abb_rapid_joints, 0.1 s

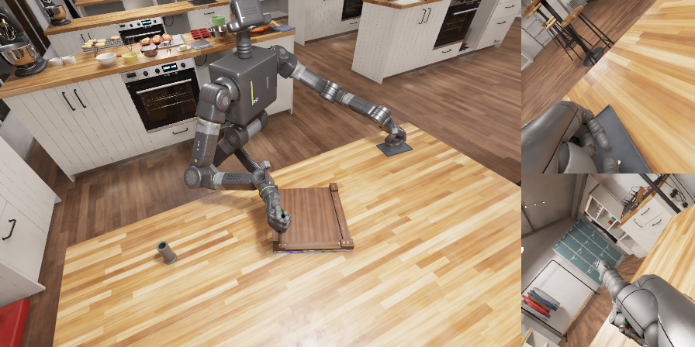R joints 2 36 -1 113 142 52 -24, 525 -452 222, 100 3 -2, 3 -100 2, 0, tips 65 95 80, 22 41 71, 5 41 71, -11 38 70, -29 44 74. L joints 54 27 -48 64 13 -78 73, 641 324 33, 4 4 -100, -70 -72 -5, 3, tips 18 -34 106, 18 -60 108, 7 -43 75, -10 -40 66, -21 -39 59. Torso joints 283. Base. Camera 724 -846 850, -46 56 -69, 81 58 -7
T_ROB_R: MoveAbsJ [1.8,36.4,-1.1,113.3,142.4,52.4,-23.6], vmax, fine, tool0;
T_ROB_R: g_MoveTo 0.0;
T_ROB_R: Set_thumb [65.4,95.3,79.6];
T_ROB_R: Set_index [21.8,41.5,70.5];
T_ROB_R: Set_middle [5.3,41.1,71.1];
T_ROB_R: Set_ring [-11.2,38.2,70.3];
T_ROB_R: Set_little [-28.6,44.3,73.8];
T_ROB_L: MoveAbsJ [54.1,27.0,-48.2,63.9,12.5,-78.2,72.7], vmax, fine, tool0;
T_ROB_L: g_MoveTo 3.2;
T_ROB_L: Set_thumb [17.9,-33.6,106.3];
T_ROB_L: Set_index [18.1,-60.2,108.1];
T_ROB_L: Set_middle [6.5,-43.4,74.6];
T_ROB_L: Set_ring [-9.9,-40.0,66.4];
T_ROB_L: Set_little [-21.3,-39.5,59.5];
Set_torso [282.6];
Set_base [0.0,0.0,0.0];

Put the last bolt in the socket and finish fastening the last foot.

T_ROB_R: MoveAbsJ [1.9,36.6,-1.2,113.4,142.8,52.7,-24.0], vmax, fine, tool0;
T_ROB_R: Set_thumb [63.9,95.6,80.0];
T_ROB_R: Set_index [22.0,42.3,66.6];
T_ROB_R: Set_middle [5.6,42.7,68.1];
T_ROB_R: Set_ring [-11.3,38.8,66.9];
T_ROB_R: Set_little [-28.6,44.3,72.4];
T_ROB_L: MoveAbsJ [54.1,25.6,-48.1,62.5,10.9,-80.3,76.0], vmax, fine, tool0;
T_ROB_L: g_MoveTo 3.4;
T_ROB_L: Set_thumb [17.9,-33.4,106.4];
T_ROB_L: Set_index [18.7,-60.1,108.0];
T_ROB_L: Set_middle [6.5,-43.5,74.8];
T_ROB_L: Set_ring [-10.0,-39.8,66.0];
T_ROB_L: Set_little [-21.0,-39.6,59.6];
